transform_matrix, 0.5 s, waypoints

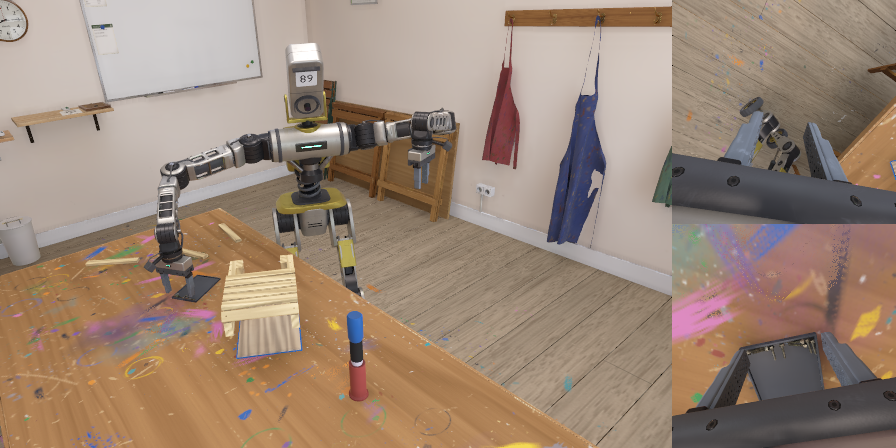R 438 -509 37, 0 0 -100, -50 -86 0, 80. L 380 332 283, 0 0 -100, 69 -72 0, 46. Base. Camera 1863 -213 868, -90 15 -42, 19 98 -6
right matrix: 0.863 -0.505 -0.001 0.438 -0.505 -0.863 -0.002 -0.509 0.000 0.002 -1.000 0.037; gripper: 0.080
left matrix: 0.722 0.692 -0.001 0.380 0.692 -0.722 -0.002 0.332 -0.002 0.001 -1.000 0.283; gripper: 0.046
base: 0.000 0.000 0.000

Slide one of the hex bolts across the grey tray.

right matrix: 0.863 -0.505 0.000 0.439 -0.505 -0.863 -0.001 -0.508 0.001 0.001 -1.000 0.037; gripper: 0.074
left matrix: 0.722 0.692 -0.001 0.380 0.692 -0.722 -0.002 0.332 -0.003 0.001 -1.000 0.283
